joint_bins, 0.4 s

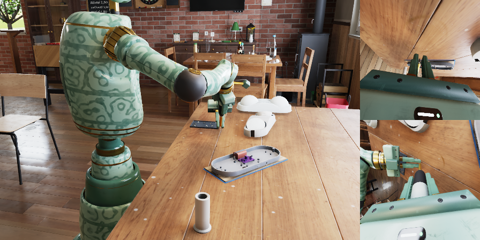R joints 61 60 -65 115 103 -68 65, 458 -182 176, 19 54 -82, 7 -84 -54, 30. L joints 64 2 -73 52 117 -76 126, 489 -99 69, -23 -63 -74, 94 -34 0, 10. Torso joints 332. Base. Camera -52 -1305 542, 26 91 -32, 96 -29 -2

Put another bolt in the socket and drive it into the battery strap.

131 133 130 131 135 125 127 0 128 128 128 128 128 128 128 24 128 128 128 128
